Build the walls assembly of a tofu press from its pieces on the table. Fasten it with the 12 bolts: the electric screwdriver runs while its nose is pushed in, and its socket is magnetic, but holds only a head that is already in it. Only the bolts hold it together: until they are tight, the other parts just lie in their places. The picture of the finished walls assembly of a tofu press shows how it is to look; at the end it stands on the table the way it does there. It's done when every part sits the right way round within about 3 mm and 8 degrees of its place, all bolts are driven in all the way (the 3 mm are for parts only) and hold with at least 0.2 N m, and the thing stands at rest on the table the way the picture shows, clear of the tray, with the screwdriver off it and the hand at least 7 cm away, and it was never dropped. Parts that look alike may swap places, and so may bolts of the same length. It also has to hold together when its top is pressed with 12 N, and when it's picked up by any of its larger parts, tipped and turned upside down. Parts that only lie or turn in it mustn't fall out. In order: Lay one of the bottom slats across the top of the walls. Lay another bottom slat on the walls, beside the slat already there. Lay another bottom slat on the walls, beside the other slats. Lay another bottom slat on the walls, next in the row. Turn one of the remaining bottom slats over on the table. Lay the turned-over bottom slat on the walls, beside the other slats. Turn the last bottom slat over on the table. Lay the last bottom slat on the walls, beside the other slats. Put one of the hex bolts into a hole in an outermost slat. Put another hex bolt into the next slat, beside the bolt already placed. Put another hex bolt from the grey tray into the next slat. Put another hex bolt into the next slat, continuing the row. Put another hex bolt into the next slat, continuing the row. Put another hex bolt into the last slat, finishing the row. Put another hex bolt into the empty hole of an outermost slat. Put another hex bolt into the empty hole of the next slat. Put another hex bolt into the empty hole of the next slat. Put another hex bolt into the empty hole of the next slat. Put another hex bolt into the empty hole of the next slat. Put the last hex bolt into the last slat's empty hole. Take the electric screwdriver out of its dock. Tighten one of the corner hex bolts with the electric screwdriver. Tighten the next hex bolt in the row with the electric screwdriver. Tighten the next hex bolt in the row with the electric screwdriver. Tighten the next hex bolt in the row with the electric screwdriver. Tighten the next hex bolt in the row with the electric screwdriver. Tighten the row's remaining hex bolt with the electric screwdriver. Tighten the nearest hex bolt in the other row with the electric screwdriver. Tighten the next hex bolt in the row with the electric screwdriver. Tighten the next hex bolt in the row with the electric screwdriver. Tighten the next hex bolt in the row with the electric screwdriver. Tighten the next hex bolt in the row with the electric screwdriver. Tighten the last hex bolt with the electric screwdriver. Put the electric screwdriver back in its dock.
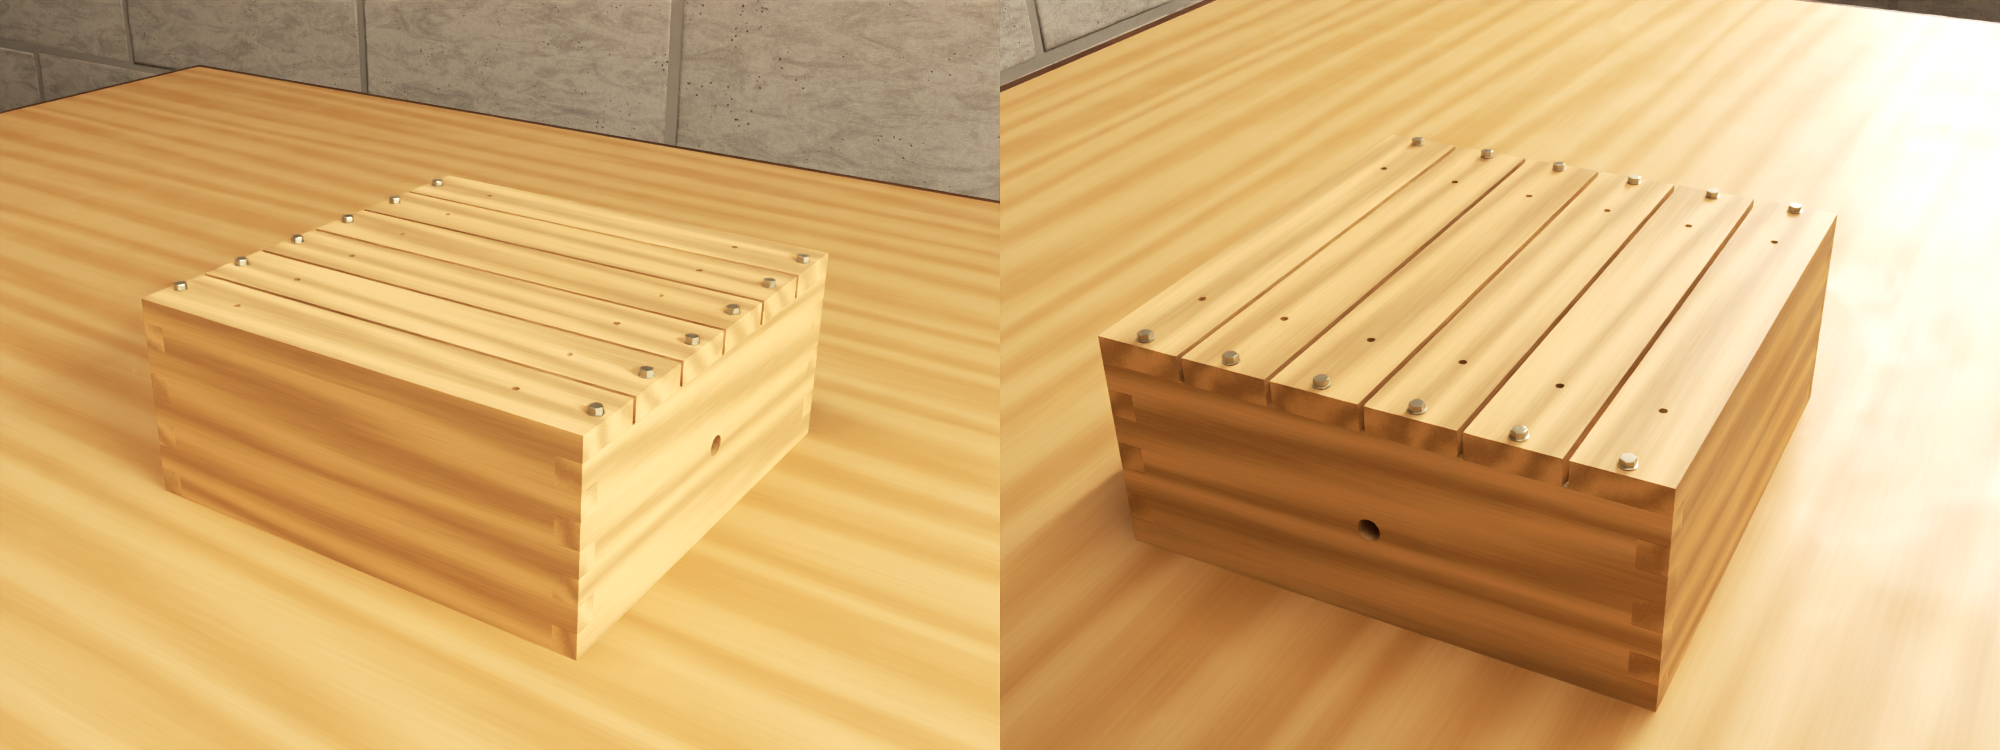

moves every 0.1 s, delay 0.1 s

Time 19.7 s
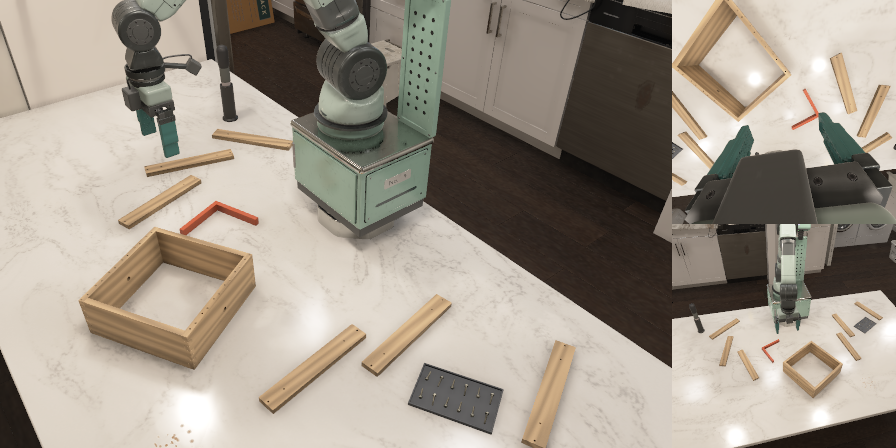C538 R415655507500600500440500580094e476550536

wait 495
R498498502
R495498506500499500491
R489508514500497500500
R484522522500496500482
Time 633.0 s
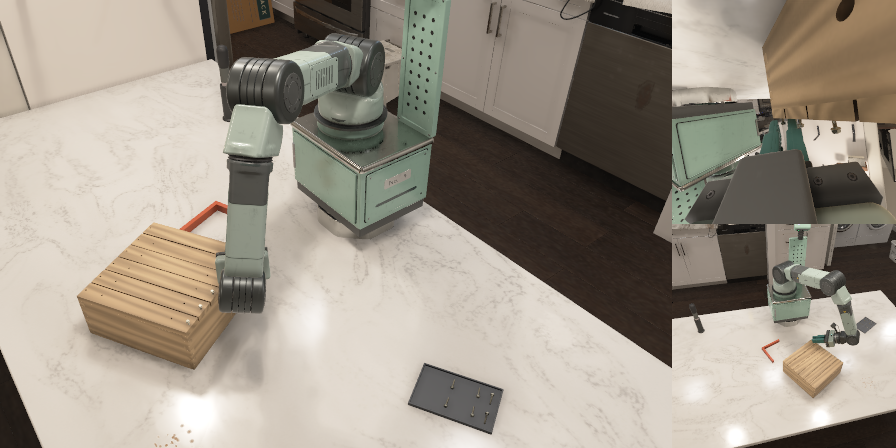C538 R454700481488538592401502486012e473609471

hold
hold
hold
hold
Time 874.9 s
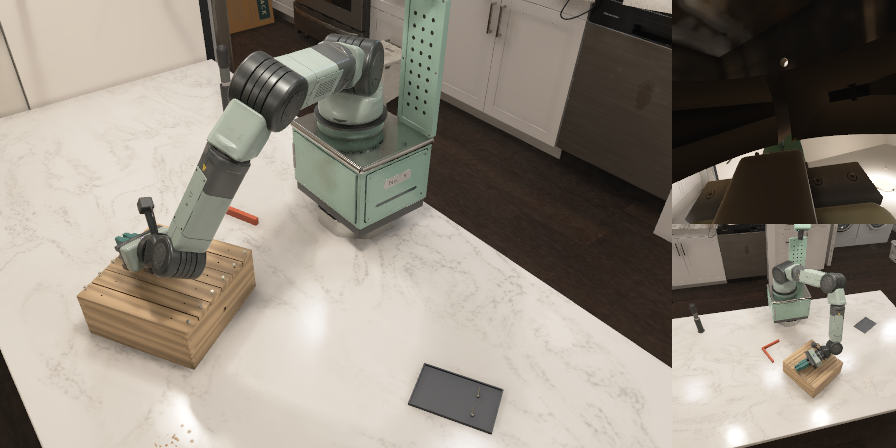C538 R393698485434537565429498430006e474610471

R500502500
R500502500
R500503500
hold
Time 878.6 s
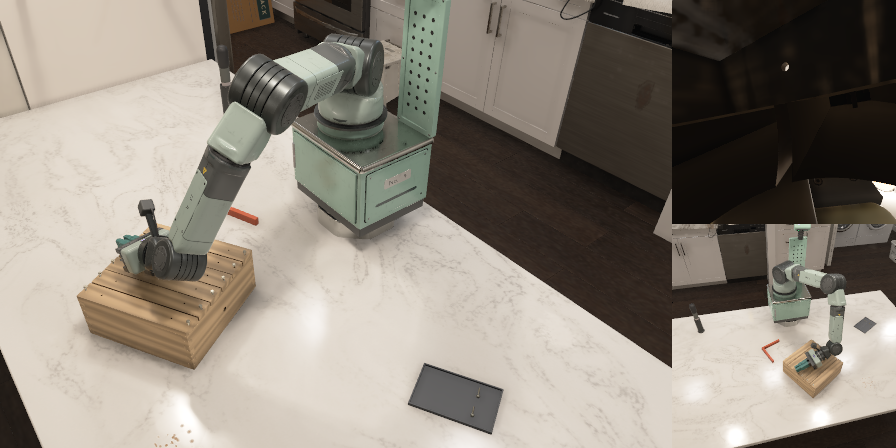C538 R393699485434537565429498429006e474611470

hold
hold
hold
hold
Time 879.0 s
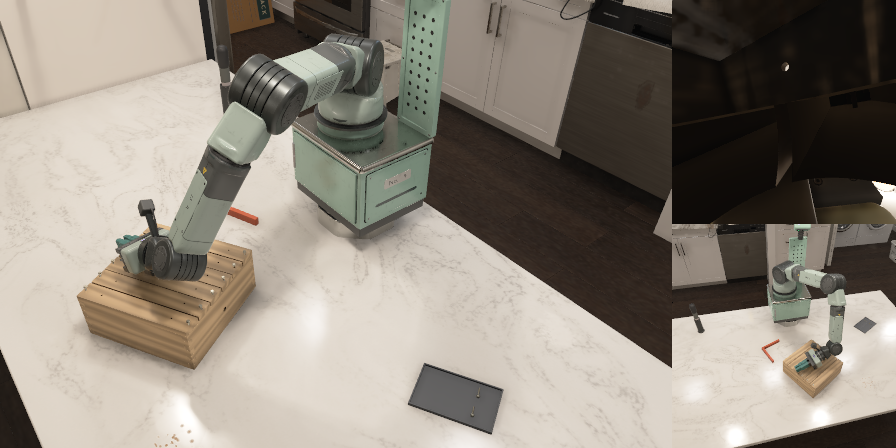C538 R393699485434537565429498429006e474611470

hold
hold
hold
hold
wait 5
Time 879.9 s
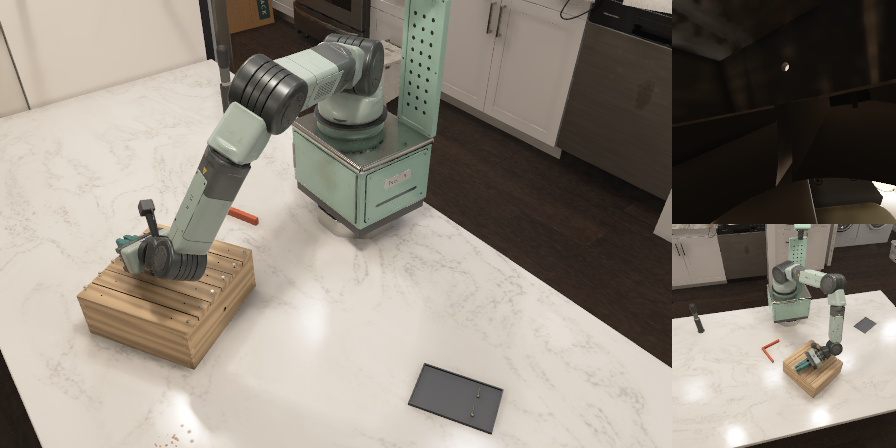C538 R393699485434537565429498429006e474611470

hold
hold
hold
hold
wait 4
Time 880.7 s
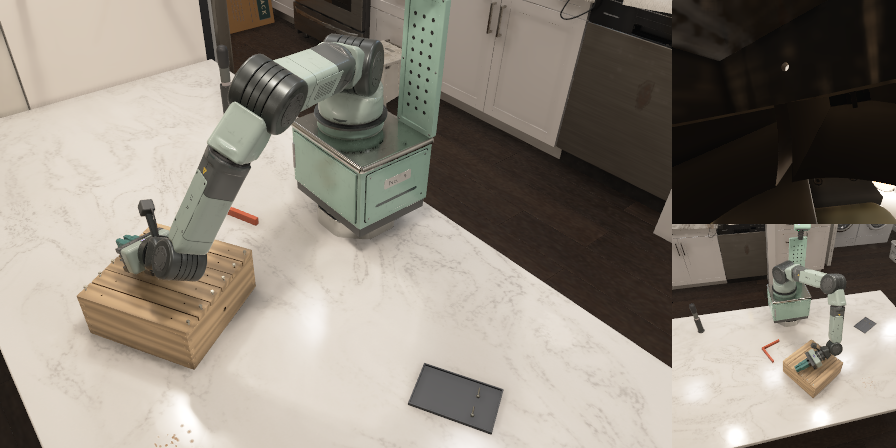C538 R393699485434537565429498429006e474611470

hold
R500500500500500500515
R500500500500500500506
hold
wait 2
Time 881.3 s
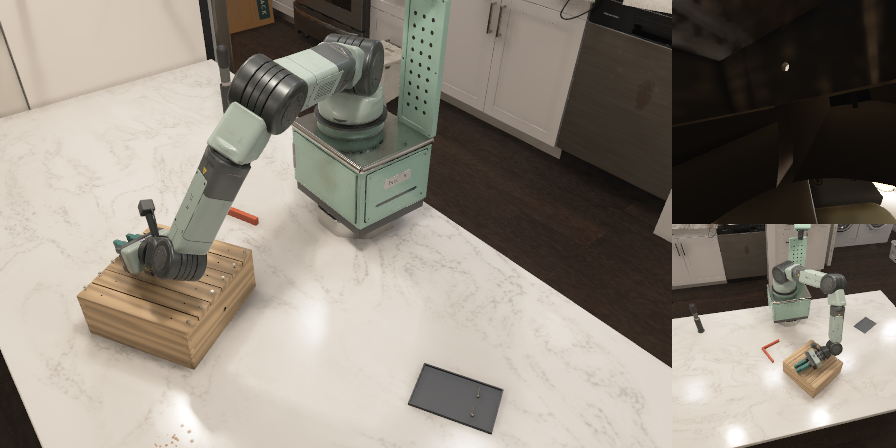C538 R393699485434537565429498429011e474611470

R500499500
R500498500
hold
R500499500
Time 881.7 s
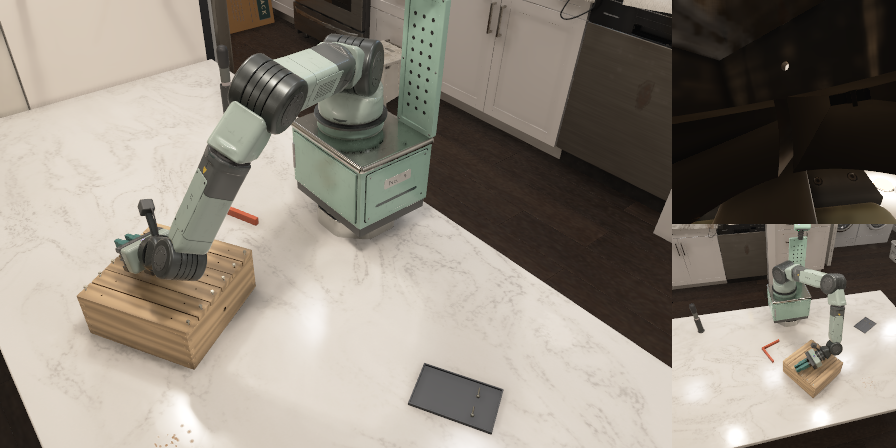C538 R393699485434537565429498429012e474610470

hold
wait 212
R500499499
R501495496499500500500
R504490492496500501500
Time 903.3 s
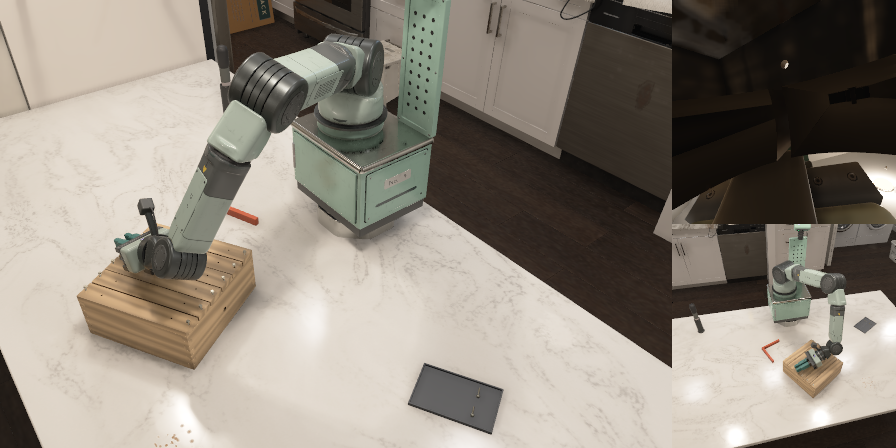C538 R393698485434537565429498429012e474610471

R511490482492499502500
R517493471488498502500
R522497463484498502500
R526498458482499502500
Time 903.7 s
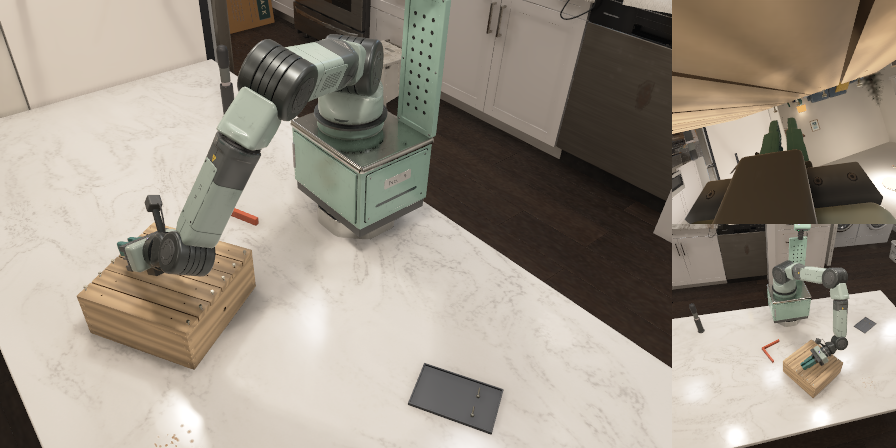C538 R398694475432544558431486429012e478605471

R530499457481500501500
R533499455480500500500
R535500457481500499500
R537501459482501499500
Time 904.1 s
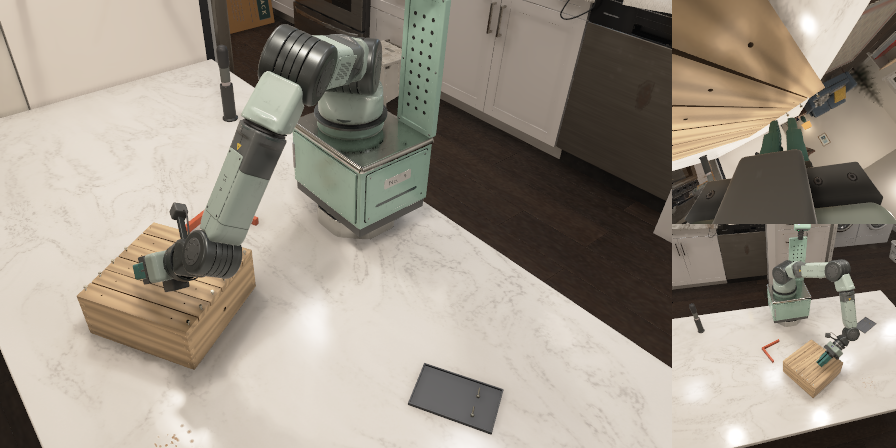C538 R411694457431557544431465436012e486599470

R540502458482502498500
R540502460482502496500
R542501463483503495500
R544500465484504495500
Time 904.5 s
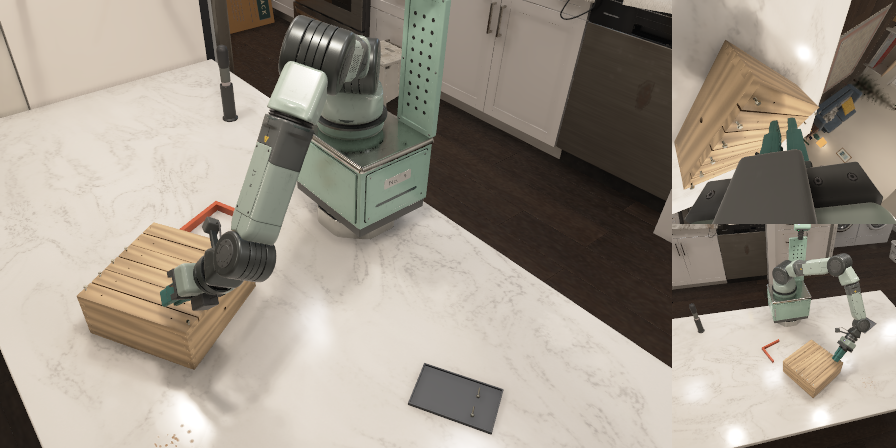C538 R428695439434569529428452449012e493595470

R546502468484504494500
R545502471485504493500
R547501473487505492500
R549499474488506492500
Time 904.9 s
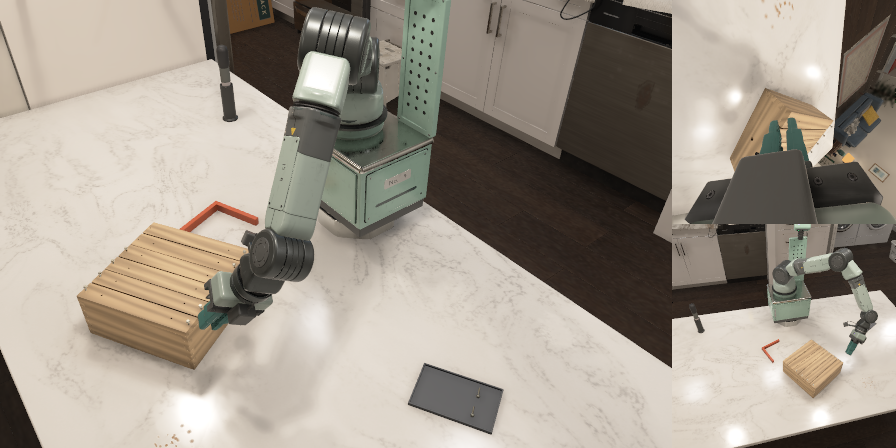C538 R447695425442580516421449465012e500591471

R551499476488506492500
R551501479489506491500
R554502480490507490500
R554502481492507490500
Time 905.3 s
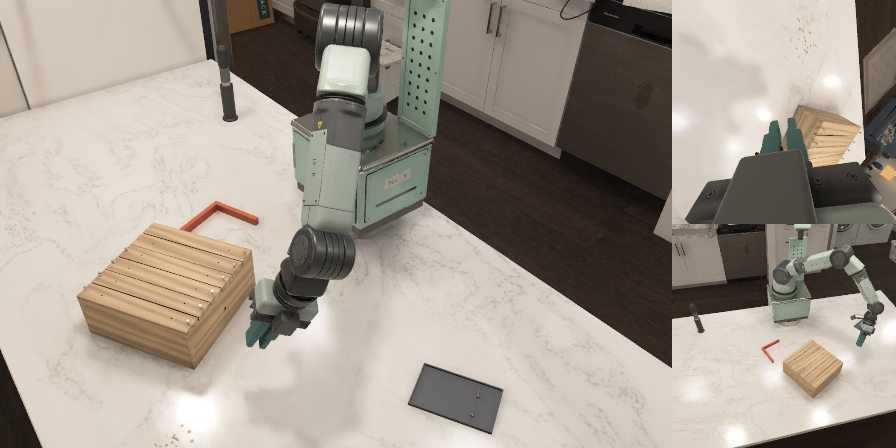C538 R472695414455589505412456483012e507589471

R554503483493507491500
R552504486494507491500
R555504489495508490500
R554504491496508490500
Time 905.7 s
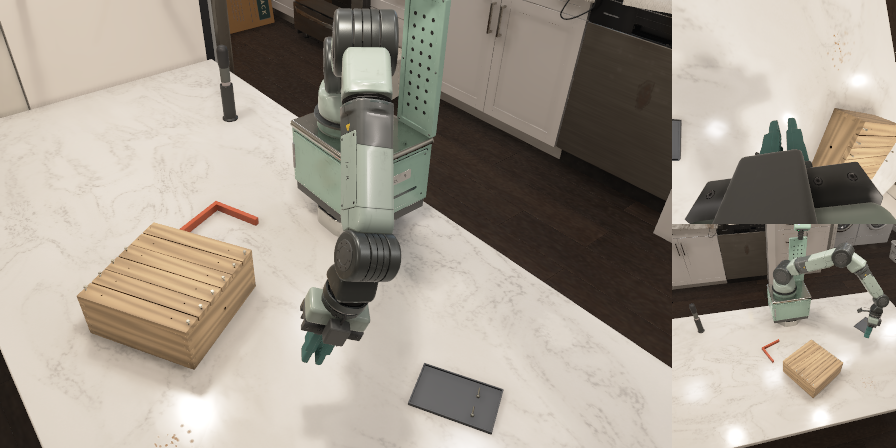C538 R492696408466594501406466495012e511590471

R557506493497508489500
R553507495498508490500
R552510497499508491500
R552512499500508491500
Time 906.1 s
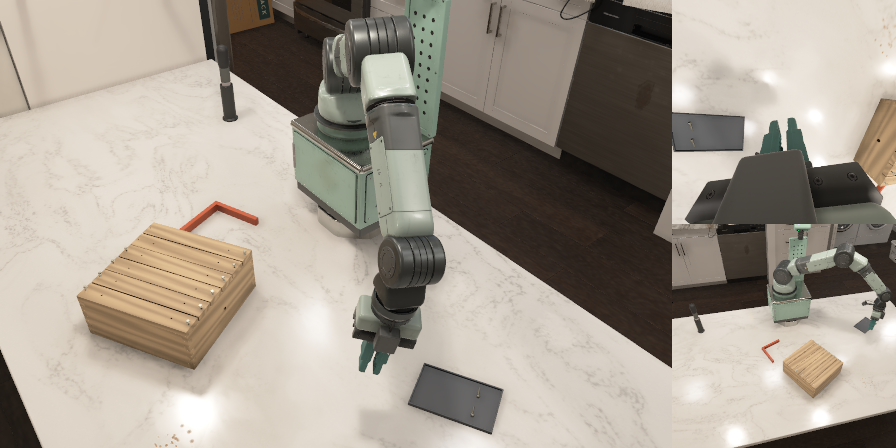C538 R515699405480598501402480508012e517593470

R551514501501508491500
R551516504502508491500
R549521506503508492500
R546524506503508493500
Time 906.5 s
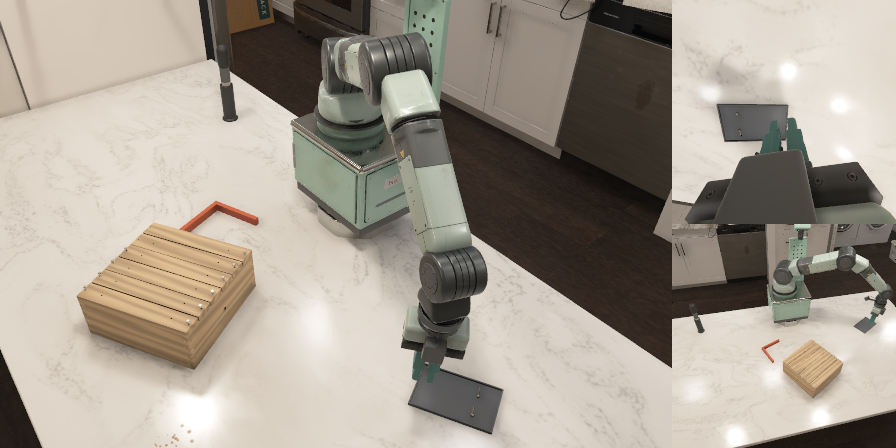C538 R537705405493600504402492520012e523599468

R543529507503507494500
R542532509503506495500
R535529509503505496500
R526525508503504497500
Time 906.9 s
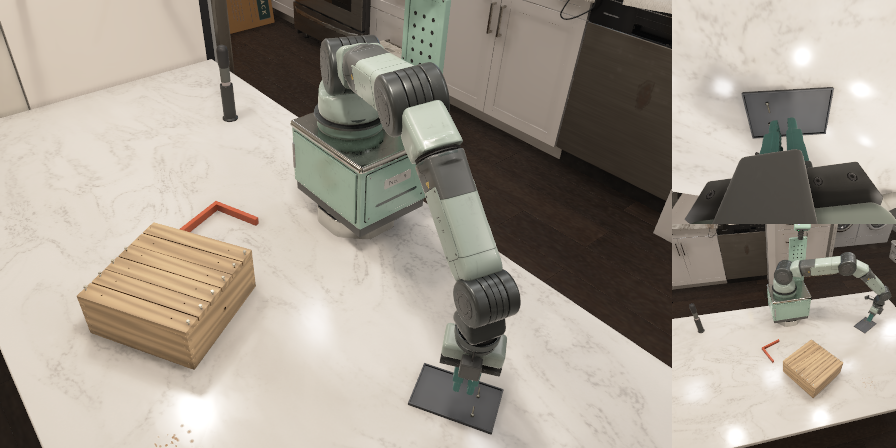C538 R556718408501600510404499529012e530611465

R514519505502503498500
R507514503
R502507500
hold
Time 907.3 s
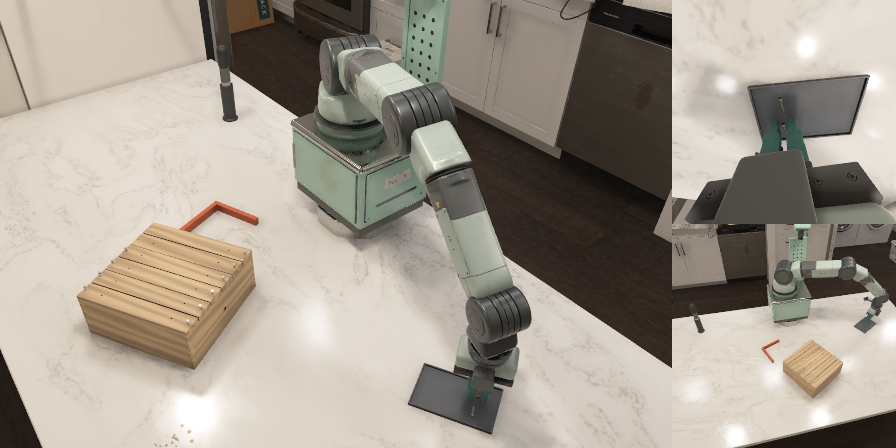C538 R562725410504599512406500533012e533619464

R500500500
R500500500
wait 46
R500501501
R501503502
R501505502
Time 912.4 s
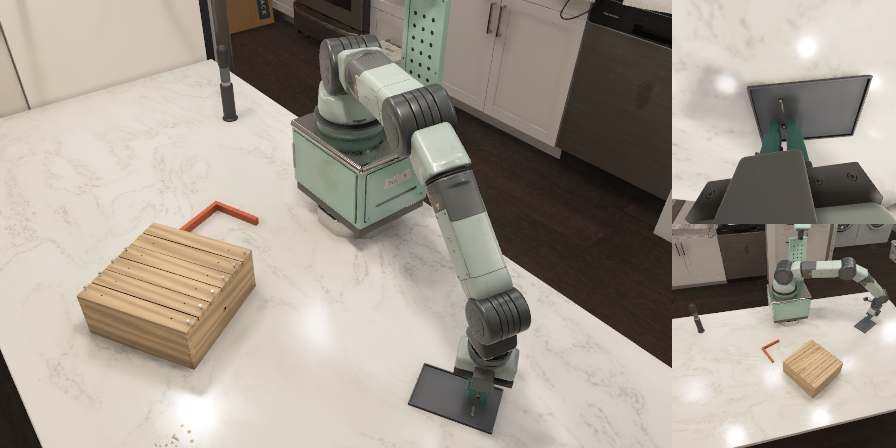C538 R562726410504599512405500533012e533619464

R501505501
R501504500
R501503500
R500503501
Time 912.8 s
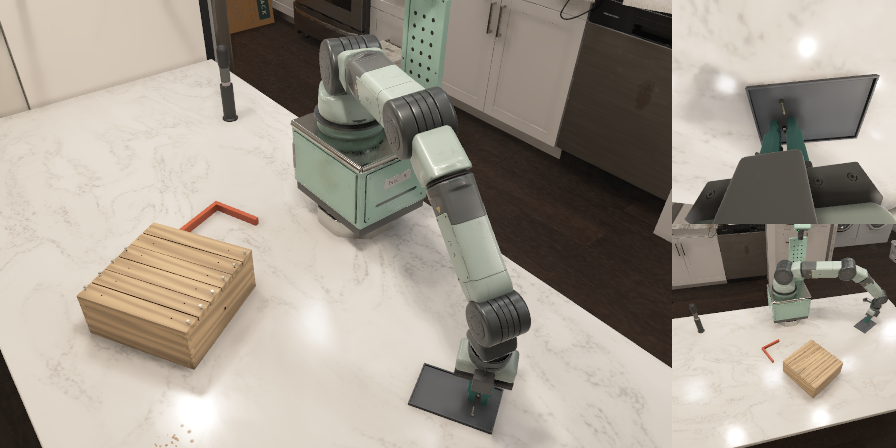C538 R562728411504599512405500533012e534621464

R500503500
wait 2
R500502500
hold
R500502500500501499488
hold
R500502501500500500500
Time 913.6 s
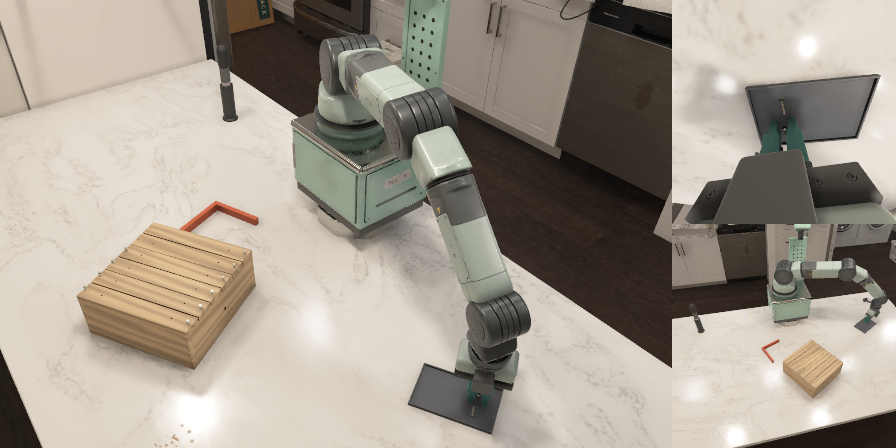C538 R562728411505599512406500533012e534621464

R501501501
hold
R500502500
hold
hold
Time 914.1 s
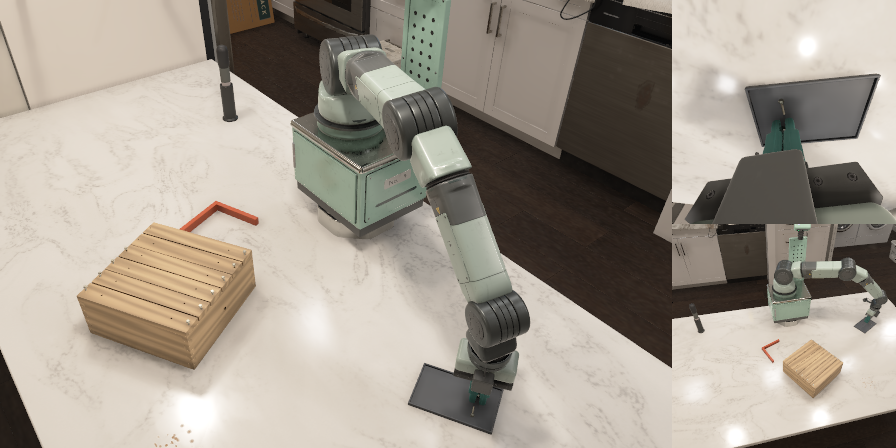C538 R562728411505599512406500533006e534621464

hold
hold
hold
Re504500501
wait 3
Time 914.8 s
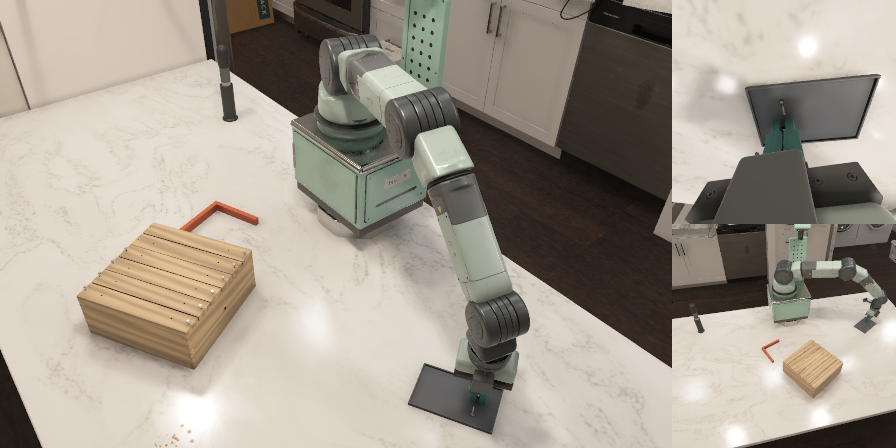C538 R562728410505599512406500533006e535621464

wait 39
R500499501
R500492501
R499480500
R497467499
R494458498499501499500
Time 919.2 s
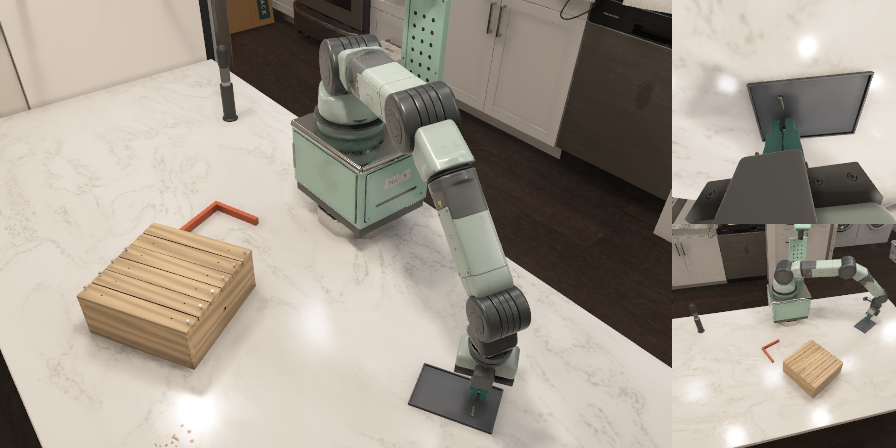C538 R562724411505599511406501533006e534617465

R492452497
R483454495497501498500
R469464493495502497500
R457475491494503496500
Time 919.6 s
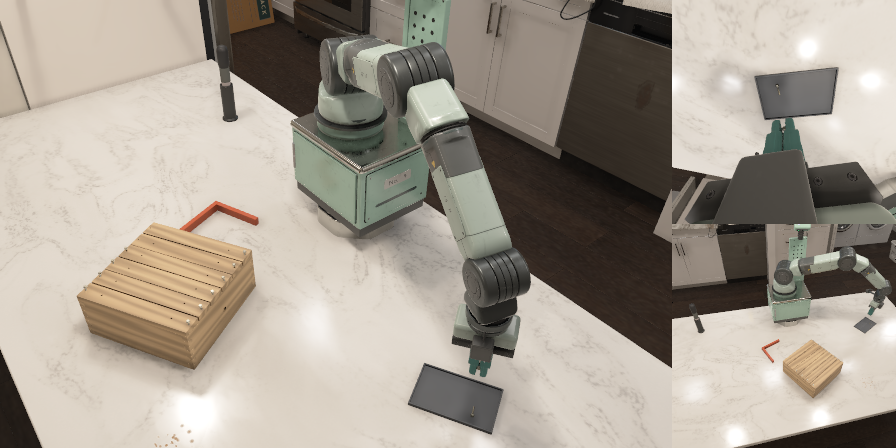C538 R558705410506599509406503534006e530602468

R451481491493503496500
R448485492492504497500
R449489493491504497500
R448492495491504498500
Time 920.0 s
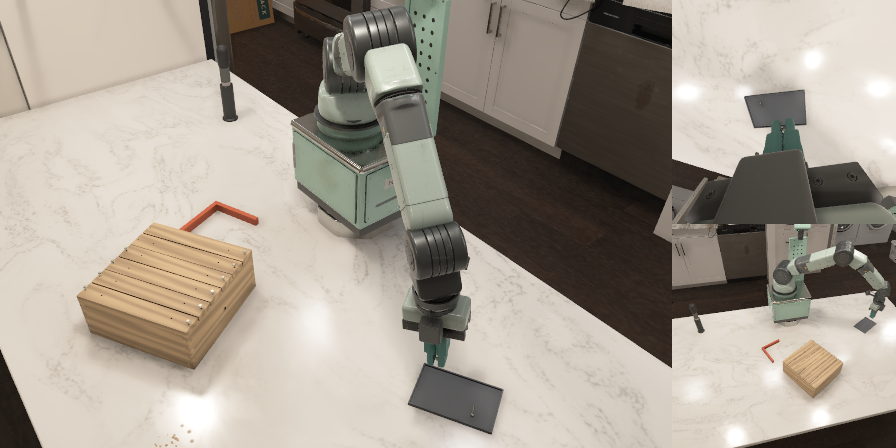C538 R538696406512599497408512538006e515589471

R446493498491504498500
R447494502491504499500
R445496504490504499500
R446498506490504500500
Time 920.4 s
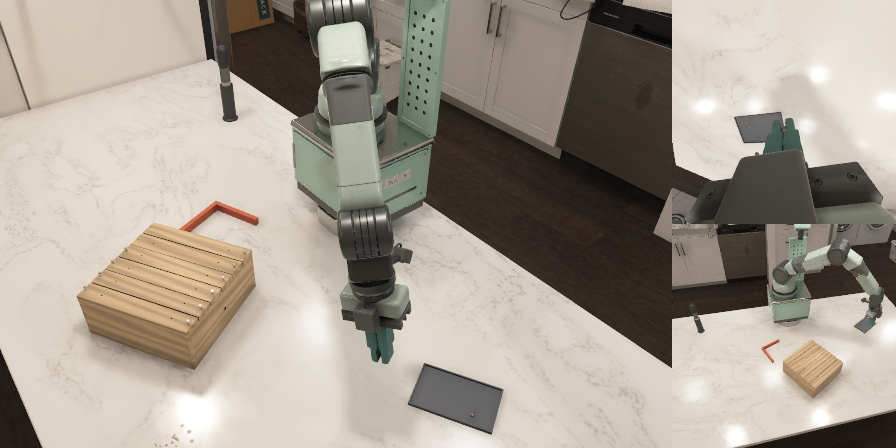C538 R512693406514597481411520541006e496580478

R448498509490504500500
R450497511490504501500
R449498512490504502500
R449498514490504503500
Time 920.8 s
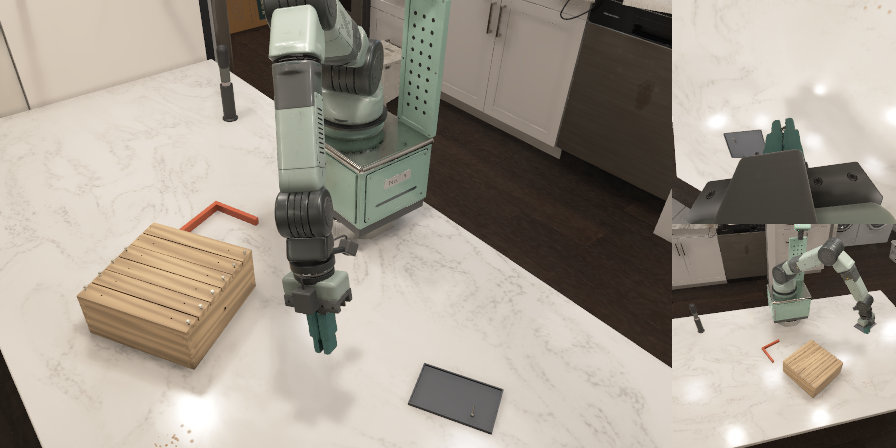C538 R490692410511593466414526543006e482576486

R449499515490505503500
R447499517490505503500
R451500520490505504500
R453500523490505505500
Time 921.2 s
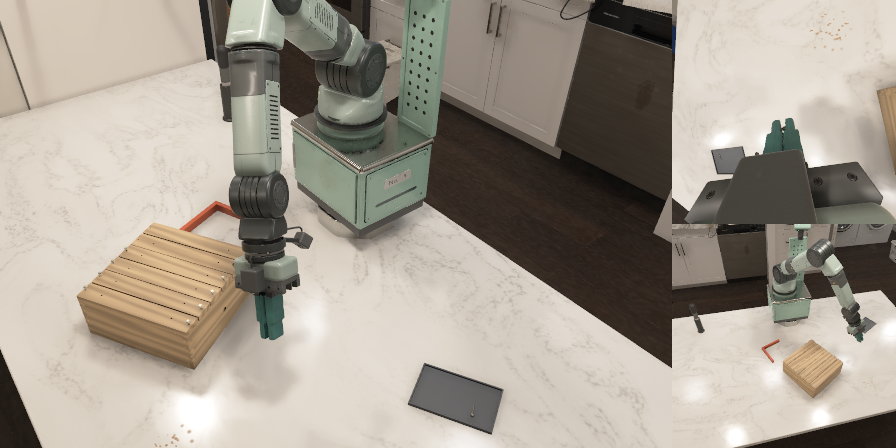C538 R471691416505589454415528545006e471575493

R452499525491505505500
R452499527491505506500
R455499530491505507500
R458499532491506507500
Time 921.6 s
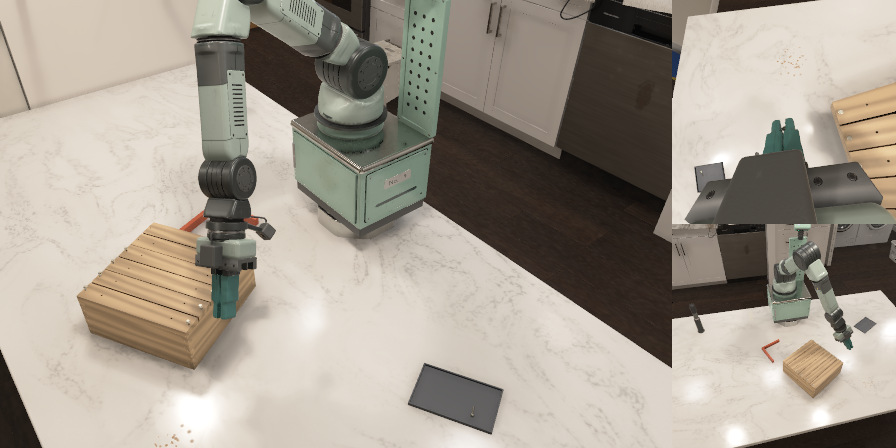C538 R450691427494581442416527547006e457575505

R458501534492506508500
R460501534493506509500
R459498535493506509500
R459496536493507510500
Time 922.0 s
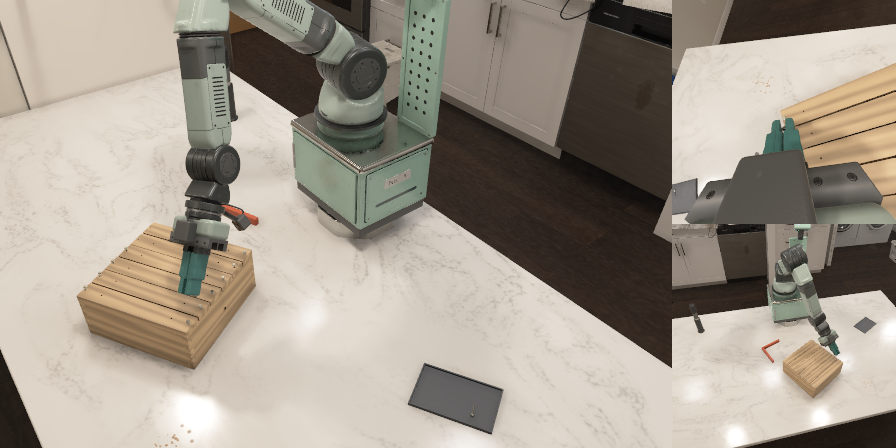C538 R433691442480572434417523551006e448575516

R462496534493507510500
R463498536494507511500
R466501539494508511500
R467502543495508512500
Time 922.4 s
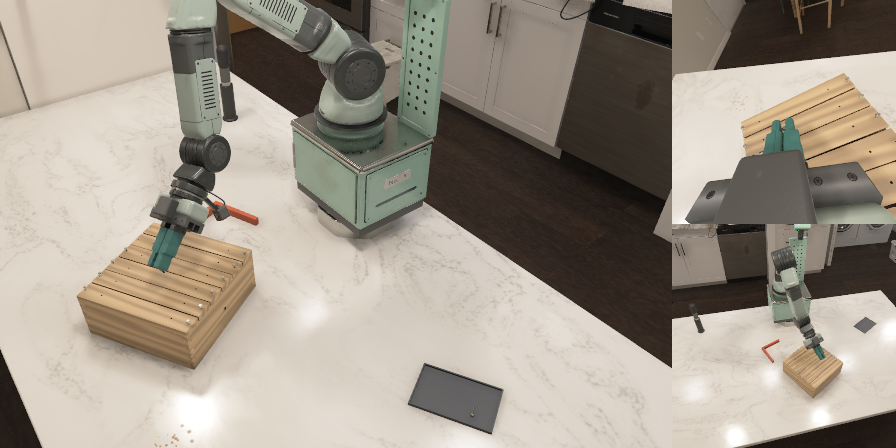C538 R414690460460560430420515558006e441578528

R468500547496508513500
R471499549496509513500
R476500549497509513500
R482505543498508511500
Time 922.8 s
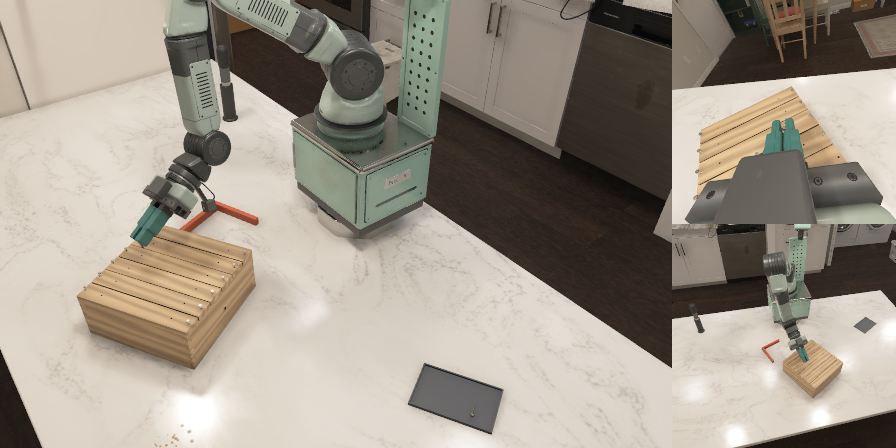C538 R402690480442547433426504567006e435583536

R488513530498506508500
R493517518499504505500
R496515509
R498509503
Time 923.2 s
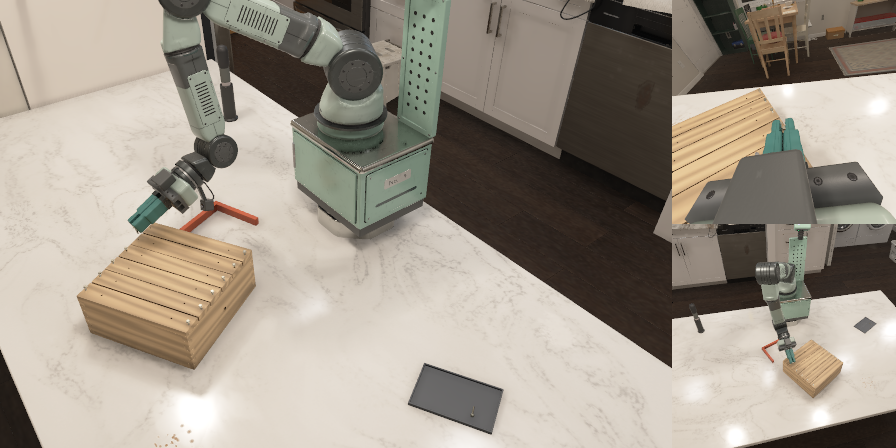C538 R398694491433539437431498573006e430591539

R500504500
hold
hold
hold
hold
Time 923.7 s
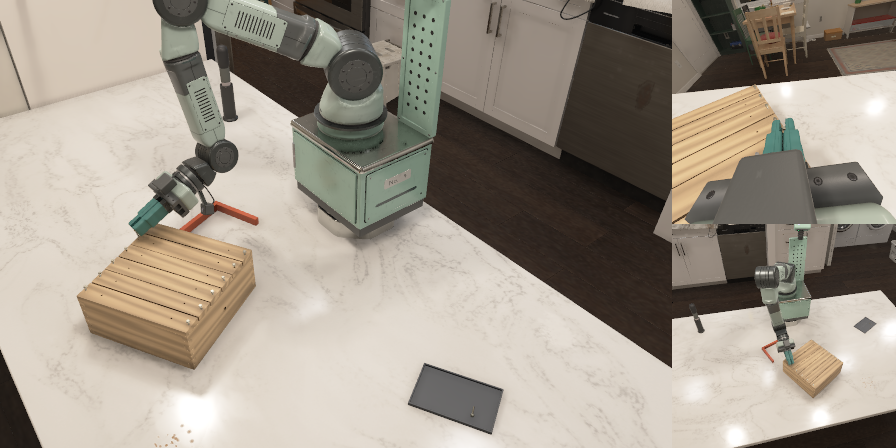C538 R397697492432539438431498573006e428593539

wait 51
R500501500
R499502500
R498503500
R499504500
R500504500
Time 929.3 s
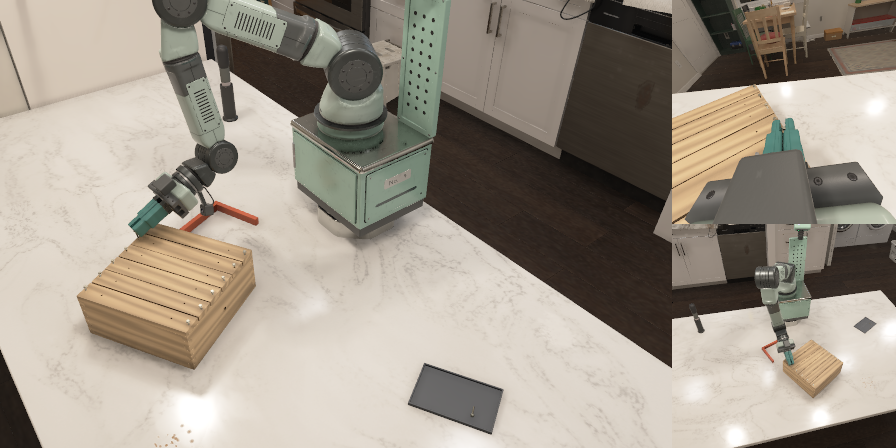C538 R397697492432539437431498573006e428594539

hold
R500502500
hold
R500502500
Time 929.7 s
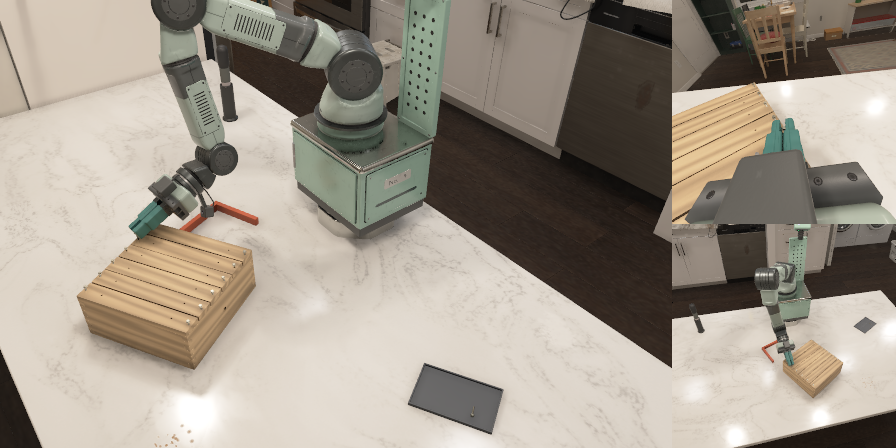C538 R397699492432539438431498573006e427595538

hold
R500502500
hold
R500501500
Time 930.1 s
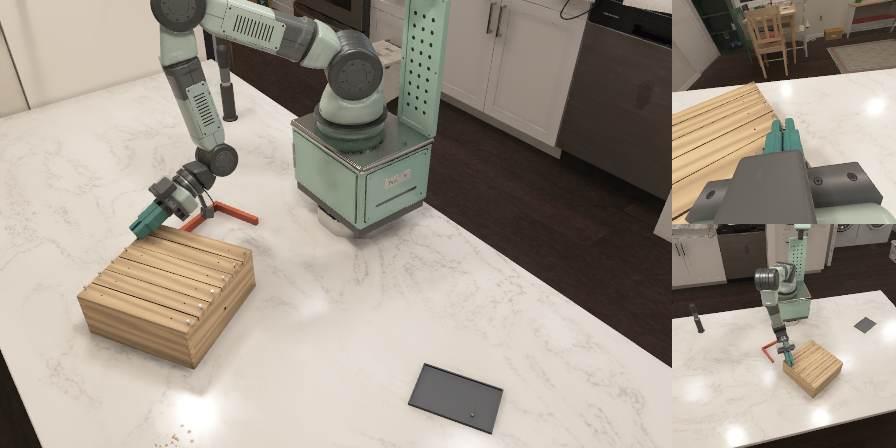C538 R397699492432539438431498573006e427596538

R500501500
hold
hold
hold
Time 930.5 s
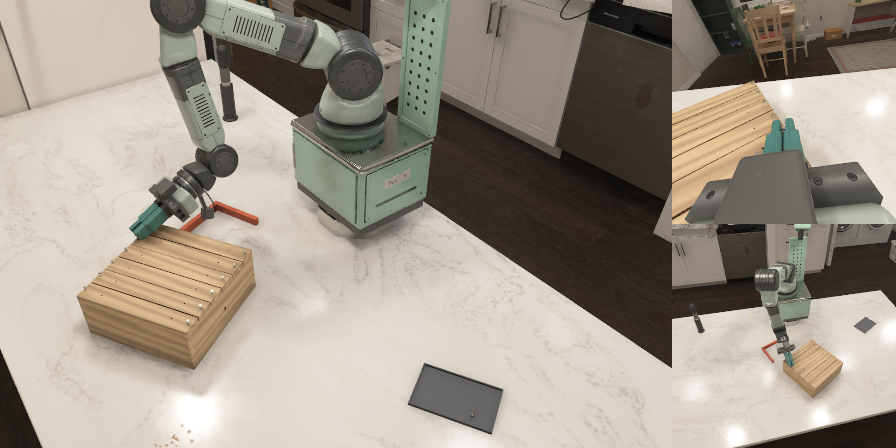C538 R397700492432539438431498573006e427596538

Re501500494
hold
hold
hold
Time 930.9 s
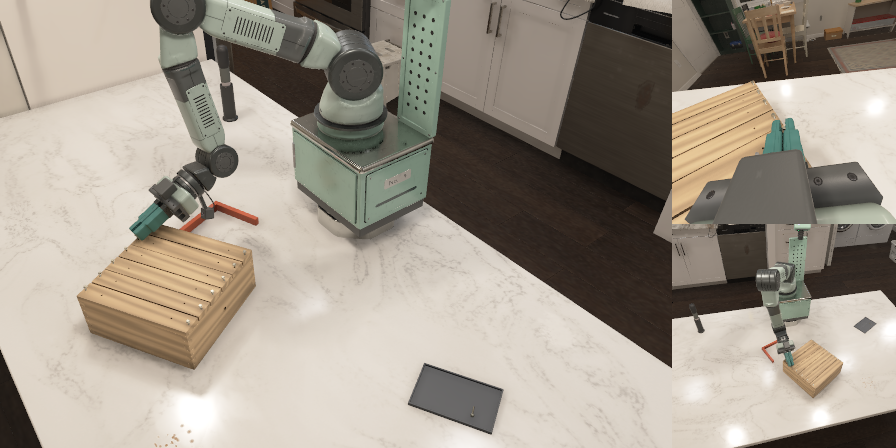C538 R397700492432539438431498573006e427596537

hold
hold
hold
hold
R500500500500500500514
